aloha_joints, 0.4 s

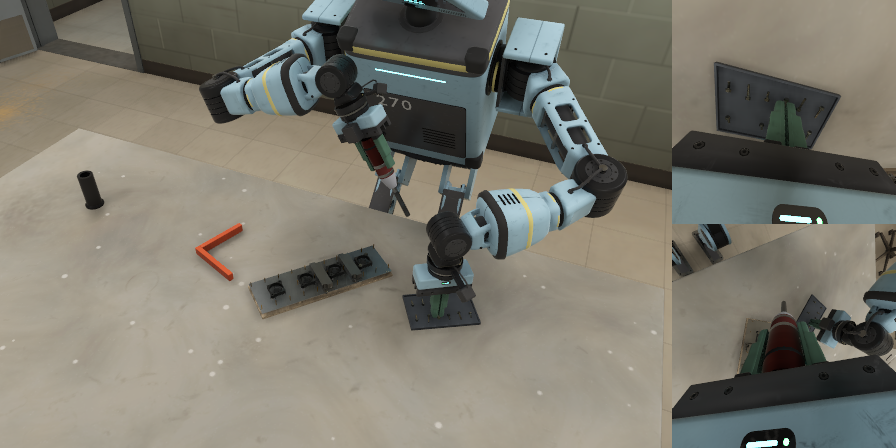R joints 107 26 -66 122 -90 82 -76, 383 16 244, 0 50 -87, 17 85 49, 37. L joints 100 39 -87 92 -104 82 86, 533 214 17, -1 1 -100, 53 -85 -1, 2. Torso joints 388. Base. Camera 1352 357 921, -70 -32 -64, -42 91 0
[1.748, 0.684, -1.514, 1.610, -1.822, 1.440, 1.502, 0.02, 1.873, 0.461, -1.149, 2.134, -1.567, 1.423, -1.334, 0.33, 0.388, 0.000, 0.000, 0.000]

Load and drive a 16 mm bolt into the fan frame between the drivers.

[1.795, 0.740, -1.459, 1.709, -1.749, 1.476, 1.400, 0.00, 1.874, 0.462, -1.147, 2.135, -1.565, 1.422, -1.333, 0.24, 0.388, 0.000, 0.000, 0.000]
